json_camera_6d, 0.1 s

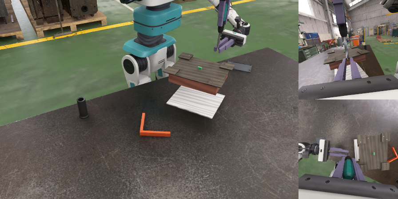R 347 -367 1250, 2 82 58, -68 43 -59, 27. L 353 -257 1341, -69 53 -49, -72 -41 56, 16. Base. Camera 802, 0 -81 -59
{"right": {"position": [0.347, -0.367, 1.250], "rotation": [0.729, 0.384, -0.567, -0.684, 0.430, -0.589], "gripper": 0.027}, "left": {"position": [0.353, -0.257, 1.341], "rotation": [-0.095, -0.742, -0.663, -0.718, -0.410, 0.562], "gripper": 0.016}, "base": [0.000, 0.000, 0.000]}

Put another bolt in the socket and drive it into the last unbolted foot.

{"right": {"position": [0.347, -0.368, 1.250], "rotation": [0.729, 0.384, -0.567, -0.685, 0.430, -0.589], "gripper": 0.000}, "left": {"position": [0.353, -0.257, 1.341], "rotation": [-0.097, -0.741, -0.664, -0.719, -0.409, 0.561], "gripper": 0.013}, "base": [0.000, 0.000, 0.000]}
